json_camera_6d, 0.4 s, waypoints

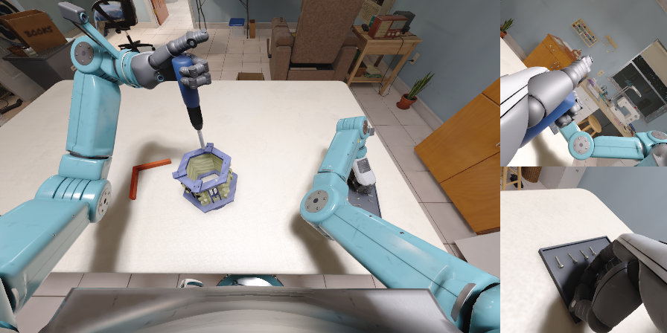R 374 69 597, 15 53 83, 29 78 -55, 0, tips 18 38 104, 19 55 106, 7 43 68. L -92 -136 276, 61 65 -46, -79 45 -42, 0, tips 67 -94 80, 22 -48 81, 5 -45 80. Base. Head 0 55. Camera 526, 0 -57 -82
{"right": {"position": [0.374, 0.069, 0.597], "rotation": [0.945, -0.324, 0.037, 0.290, 0.782, -0.552], "gripper": 0.000, "thumb": [0.018, 0.038, 0.104], "index": [0.019, 0.055, 0.106], "middle": [0.007, 0.043, 0.068]}, "left": {"position": [-0.092, -0.136, 0.276], "rotation": [0.066, -0.614, -0.787, -0.790, 0.450, -0.417], "gripper": 0.000, "thumb": [0.067, -0.094, 0.080], "index": [0.022, -0.048, 0.081], "middle": [0.005, -0.045, 0.080]}, "base": [0.000, 0.000, 0.000], "head": [0.002, 0.961]}

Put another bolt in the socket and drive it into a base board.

{"right": {"position": [0.375, 0.069, 0.597], "rotation": [0.942, -0.335, 0.037, 0.300, 0.784, -0.544], "gripper": 0.000, "thumb": [0.018, 0.042, 0.103], "index": [0.019, 0.052, 0.105], "middle": [0.007, 0.044, 0.064]}, "left": {"position": [-0.092, -0.136, 0.276], "rotation": [0.069, -0.609, -0.790, -0.790, 0.450, -0.417], "gripper": 0.000, "thumb": [0.063, -0.096, 0.080], "index": [0.022, -0.047, 0.076], "middle": [0.005, -0.045, 0.075]}, "base": [0.000, 0.000, 0.000], "head": [0.002, 0.961]}
